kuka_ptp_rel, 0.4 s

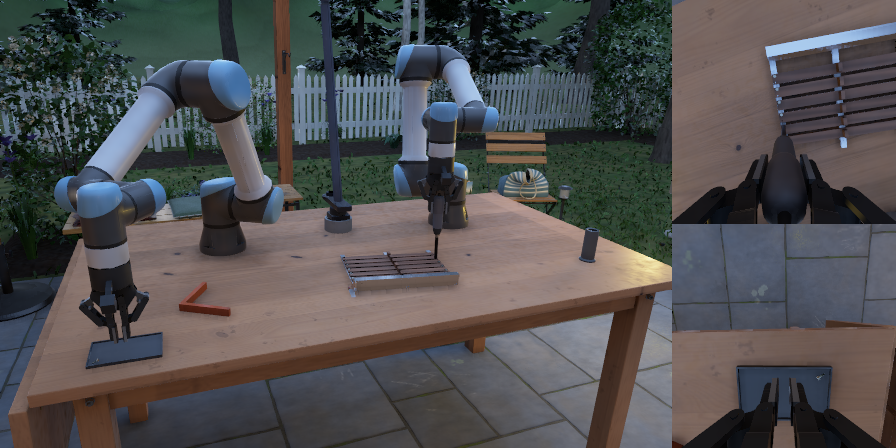R joints -36 30 93 123 90 -35, 656 -692 80, 0 1 -100, -2 -100 -1, 11. L joints 17 -12 126 116 90 -3, 379 184 182, 3 0 -100, -33 -94 -1, 34. Camera 1639 -570 612, -90 31 -32, 32 95 1

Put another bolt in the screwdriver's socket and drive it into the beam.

L: PTP_REL {A1 1.81, A2 0.00, A3 -1.07, A4 -0.95, A5 1.58, A6 1.80}
L: GRIP(24.4)
